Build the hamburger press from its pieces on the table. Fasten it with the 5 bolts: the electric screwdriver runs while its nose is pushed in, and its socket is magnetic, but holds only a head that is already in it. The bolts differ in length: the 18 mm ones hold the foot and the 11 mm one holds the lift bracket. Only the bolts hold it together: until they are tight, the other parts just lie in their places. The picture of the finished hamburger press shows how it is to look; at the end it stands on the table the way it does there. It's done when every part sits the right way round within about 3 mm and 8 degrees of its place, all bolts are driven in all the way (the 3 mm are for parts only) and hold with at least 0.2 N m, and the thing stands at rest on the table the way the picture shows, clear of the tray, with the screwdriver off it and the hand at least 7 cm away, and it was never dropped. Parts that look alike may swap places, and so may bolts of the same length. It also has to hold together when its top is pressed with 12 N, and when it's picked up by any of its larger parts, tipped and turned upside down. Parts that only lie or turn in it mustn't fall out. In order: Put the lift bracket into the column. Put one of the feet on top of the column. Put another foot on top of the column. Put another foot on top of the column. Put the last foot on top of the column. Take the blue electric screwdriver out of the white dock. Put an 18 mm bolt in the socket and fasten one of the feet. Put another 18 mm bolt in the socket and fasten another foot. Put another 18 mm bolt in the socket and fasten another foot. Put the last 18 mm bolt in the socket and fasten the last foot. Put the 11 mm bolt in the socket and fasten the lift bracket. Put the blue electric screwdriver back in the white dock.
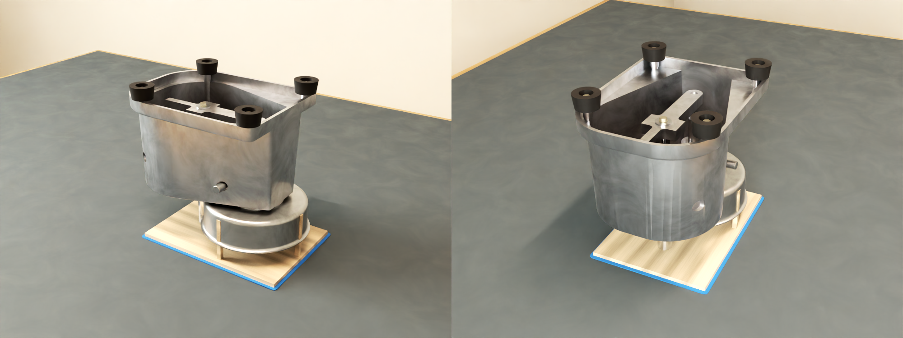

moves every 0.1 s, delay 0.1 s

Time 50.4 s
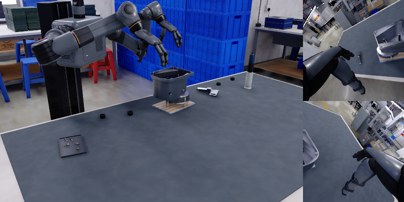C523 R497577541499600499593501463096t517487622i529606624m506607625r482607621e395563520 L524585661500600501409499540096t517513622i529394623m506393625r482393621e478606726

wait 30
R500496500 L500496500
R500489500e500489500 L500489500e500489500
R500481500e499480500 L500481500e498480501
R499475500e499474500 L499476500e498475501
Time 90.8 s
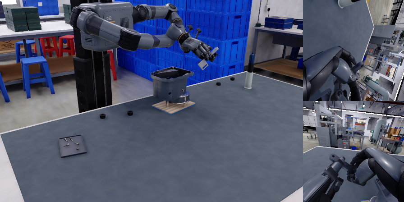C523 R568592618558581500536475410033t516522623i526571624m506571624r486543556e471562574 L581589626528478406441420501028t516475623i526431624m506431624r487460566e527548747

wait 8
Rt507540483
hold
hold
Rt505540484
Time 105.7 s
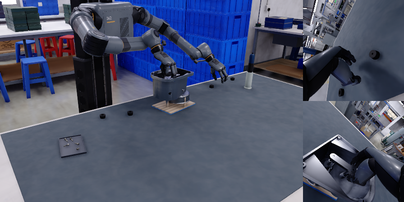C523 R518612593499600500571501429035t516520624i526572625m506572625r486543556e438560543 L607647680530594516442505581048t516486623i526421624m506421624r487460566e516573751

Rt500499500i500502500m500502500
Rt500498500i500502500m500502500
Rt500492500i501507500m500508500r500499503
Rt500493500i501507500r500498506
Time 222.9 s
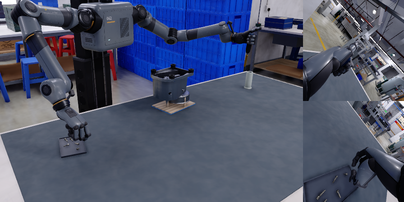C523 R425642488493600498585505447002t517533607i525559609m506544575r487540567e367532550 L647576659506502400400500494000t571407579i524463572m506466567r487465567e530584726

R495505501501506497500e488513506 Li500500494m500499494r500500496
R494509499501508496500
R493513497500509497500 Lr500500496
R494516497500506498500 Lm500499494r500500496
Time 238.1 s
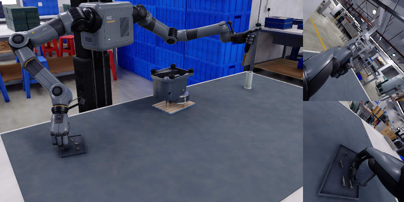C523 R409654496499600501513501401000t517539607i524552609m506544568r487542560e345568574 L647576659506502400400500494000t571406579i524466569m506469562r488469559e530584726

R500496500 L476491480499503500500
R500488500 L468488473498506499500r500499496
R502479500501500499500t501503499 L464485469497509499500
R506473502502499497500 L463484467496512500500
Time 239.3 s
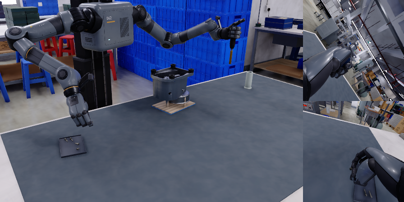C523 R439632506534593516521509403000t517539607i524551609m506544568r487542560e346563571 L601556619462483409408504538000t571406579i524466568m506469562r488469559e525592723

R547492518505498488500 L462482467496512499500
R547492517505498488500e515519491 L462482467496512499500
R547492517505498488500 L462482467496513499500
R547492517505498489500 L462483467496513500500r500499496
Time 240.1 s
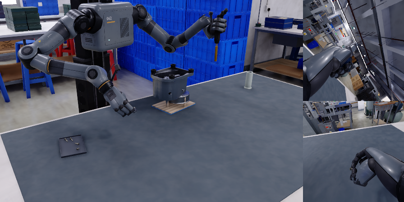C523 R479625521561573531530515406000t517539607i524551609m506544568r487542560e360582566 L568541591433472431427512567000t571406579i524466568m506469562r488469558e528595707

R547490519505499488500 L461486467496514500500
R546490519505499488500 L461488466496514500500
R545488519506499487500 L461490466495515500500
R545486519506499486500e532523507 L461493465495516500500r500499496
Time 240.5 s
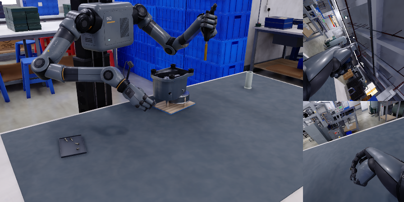C523 R503620530573557538535516408000t517539607i524551609m506544568r487542560e377598567 L548534575419466452445518582000t571406579i524467568m506469561r488469558e528595687

R543483519506499485500 L464497466495517500500
R540480519507499484500 L467502469495517500500
R534478518506499485500 L472509474495515501500
R526475516505500488500 L477517479496512501500r500499496
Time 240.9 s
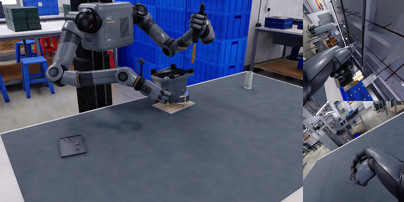C523 R522611538583534544541517410000t517539607i524551609m506544568r487542560e390606571 L532534561410462478467525591000t571406579i524467568m506469561r488469558e524592668

R517477512503500492500 L484521485497508500500
R509481508501500496500 L491519492
R503488504 L497513496r500499496e499499498
L499505499
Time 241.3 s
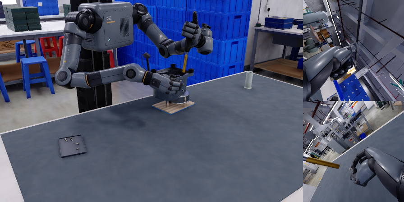C523 R529602543586524545543516411000t517539607i524551609m506544568r487542560e395608573 L526542555409460488476528593000t570406579i524467568m506469561r488470558e520592662

R500499501
L499499501500500499500
hold
hold
hold
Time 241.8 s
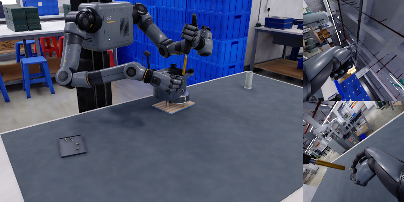C523 R529602543586524545543516411000t517539607i524551609m506544568r487542560e395608573 L526543555409461488476528593000t570406579i524467568m506469561r488470557e521591662

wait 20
R500499501
R502496503
R504493505
R505493505
R504493504
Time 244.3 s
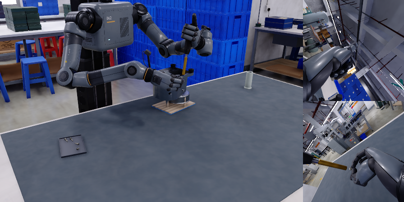C523 R529600544586524545543516411000t517539607i524551609m506544568r487542560e396609574 L526543555409461488476528593000t570406579i524467568m506469561r488470557e521591662

R502494503
R501496501
hold
R500498499 L500500500r500499496
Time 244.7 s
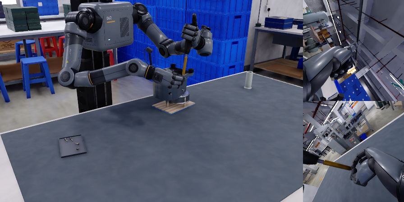C523 R531598545586524545543516411000t517540607i524551609m506544568r487542560e398609574 L526543555409461488476528593000t570406579i524467568m506469561r488470557e521591662

hold
R500498499e498497494
R500498498
hold
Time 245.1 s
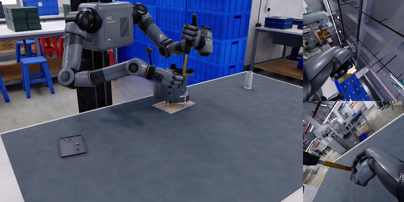C523 R531598544586524545543516411000t517539607i524551609m506544568r487542560e398608572 L526543555409461488476528593000t570406579i524467568m506469561r488470557e521592662

R499499498
R499499499502500500500
R500500500508501500500
R500500502513502500500 L499499501500500499500
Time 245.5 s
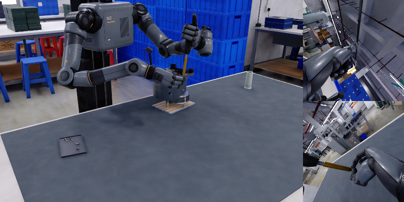C523 R531598544586523546542519411000t517539607i524551609m506544568r487542560e398608572 L526543555409461488476528593000t570406579i524467568m506469561r488470557e521591662

R499501503515502501500
R499501503514499502500 L500500500
R500501503509492504500 L500500500
R501500501504486505500
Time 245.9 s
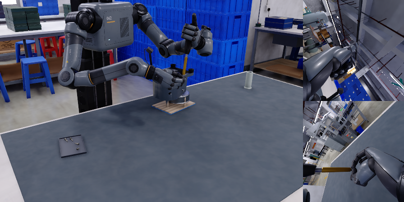C523 R531598545585515550542538418000t517539607i524552609m506544568r487542560e398606569 L526543555409461488476528593000t570406579i524467568m506469561r488470557e521591662

R500500500503483505500
R499500500503482505500 Lr500499496
R499499500503482506500
R500499499503483506500
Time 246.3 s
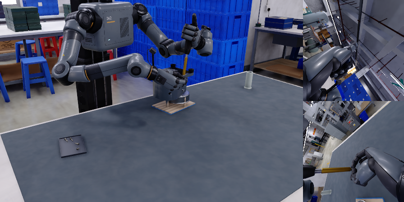C523 R531599545569517571558545432000t517540607i524552609m506544568r487542560e398593554 L526543555409461488476528593000t570406579i524467568m506469561r488470557e521591662

R500499499503483505500
R500499499503482505500 Lr500499496
R501499499503482506500
R501499500503483506500
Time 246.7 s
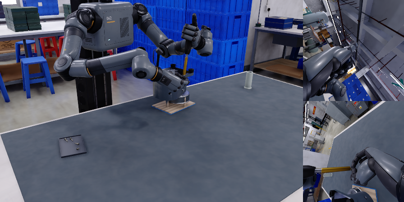C523 R531598545547517587569553452000t517540607i524552609m506544568r487542560e408587549 L526543555409461488476528593000t570406579i524467568m506469561r488470557e521591662

R500499500503483506500
R500499500503483506500
R501500500503483506500
R501500500503483506500 Lr500499496
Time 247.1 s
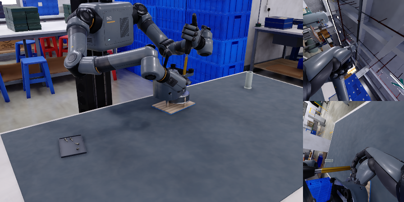C523 R530598545521516597574562474000t517539607i524552609m506544568r487542560e422582547 L526543555408462488476528593000t570406579i524467568m506469561r488470557e521591662

R501500500502483505500t502502499
R501499500501485503500
R501499500499490498500
R501498501497496495500
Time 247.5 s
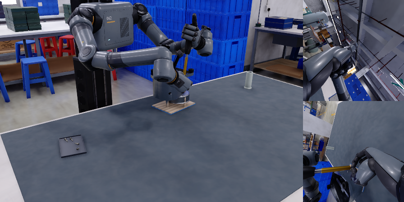C523 R531598545497513599574566493000t517539607i524552609m506544568r487542560e436575548 L526543555409461488476528593000t570406579i524467568m506469561r488470557e521591662

R500498500498499496500
R500499500
R500502500
R500503500
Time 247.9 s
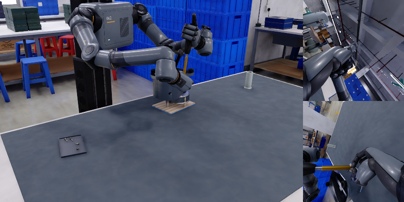C523 R531598545496515599578563494000t517539607i524552609m506544568r487542560e436575548 L525543555408462488476528593000t570406579i524467568m506469561r488470557e521591662

hold
R499500500
hold
hold
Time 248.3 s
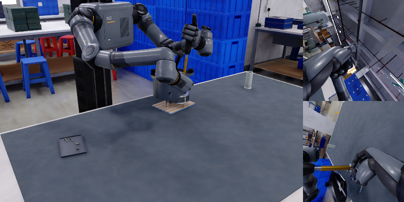C523 R531599544496515599578563494000t517539607i524551609m506544568r487542560e436575548 L526543555408461488476528593000t570406579i524467568m506469561r488470557e521591662

hold
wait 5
R500502500499499498500
R500504499499499496500
R500504499499499496500
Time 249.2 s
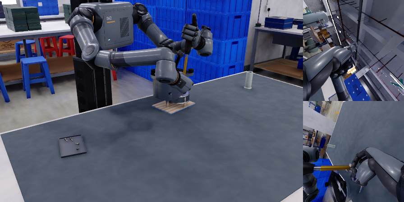C523 R531600544495516599579561494000t517539607i524551609m506544568r487542560e436576548 L526543555409461488476528593000t570406579i524467568m506469561r488470557e521591662

R500504499499499497500
R500502500499499498500
hold
hold
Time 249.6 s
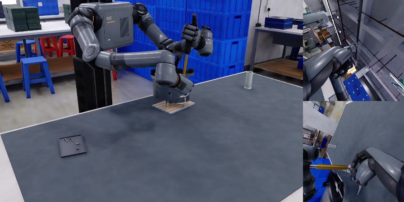C523 R531601544495518598581558494000t517539607i524551609m506544568r487542560e436576549 L526543555409461488476528593000t570406579i524467568m506469561r488470557e521591662

hold
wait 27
R500499500499500499500
R500497500499499497500
R501496501498498495500
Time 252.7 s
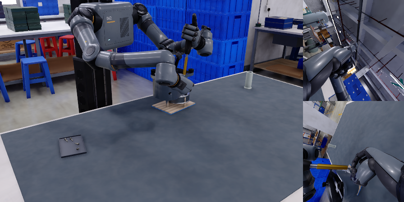C523 R531601544495519598582557494000t517539607i524551609m506544568r487542560e436576549 L526543555409461488476528593000t570406579i524467568m506469561r488470557e521591662

R502495502497498493500
R502495502497498493500
R501496501498498495500
R501496501499499497500
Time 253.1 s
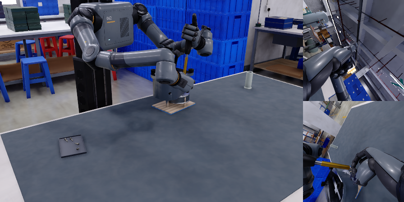C523 R532599544493523597587549494000t517539607i524551609m506544568r487542560e436576549 L526543555409461488476528593000t570406579i524467568m506469561r488470557e521591662

R501497501
R500498501
R500498501
R501498500
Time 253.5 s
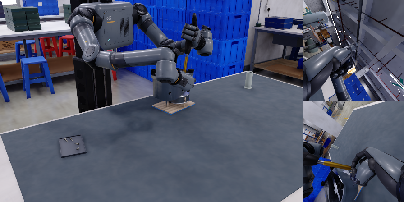C523 R532598545493524597588547495000t517539607i524552609m506544568r487542560e436576549 L526543555408461488476528593000t570406579i524467568m506469561r488470557e521591662

R502498500
R502499500
R502499500
R502499500
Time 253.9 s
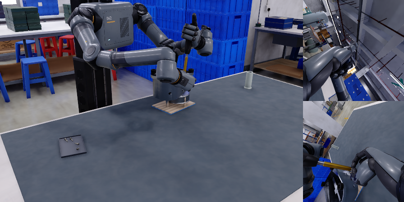C523 R533598544493524597588547495000t517539607i524551609m506544568r487542560e437576549 L526543555408462488476528593000t570406579i524467568m506469561r488470557e521591662

R502499500
R501499500501501502500
R499499500502502508500 Lr500499496
R498500501504504512500
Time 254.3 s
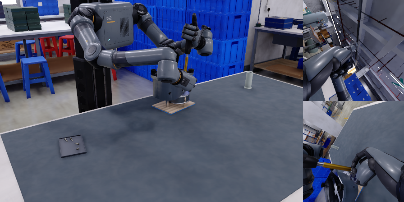C523 R533598544494522597586550494000t517539607i524551609m506544568r487542560e438575549 L526543555408462488476528593000t570406579i524467568m506469561r488470556e521591662

R497500501505505514500
R497500501504507512500
R497499501501512504500
R496499501498516497500e459517494
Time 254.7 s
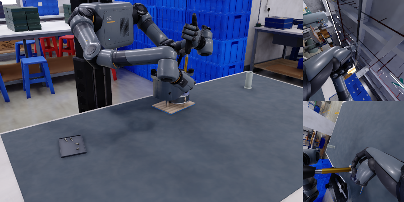C523 R533598544500516599576565490000t517539607i524551609m506544568r487542560e433577548 L526543555408462488476528593000t570406579i524467568m506469561r488470556e521591662

R495499501498517495500
R496499502498518496500
R498499502498518496500
R498500502499518496500
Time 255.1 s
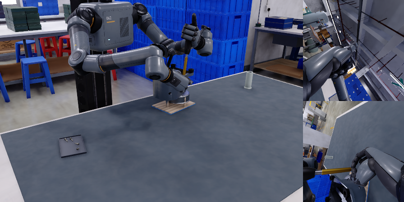C523 R532598545527518594574559467000t517539607i524551609m506544568r487542560e415584547 L525543555408461488476528593000t570406579i524467568m506469561r488470556e521591662

R498500501499518496500
R498500501499517496500
R498500502499517496500
R499501502499518496500
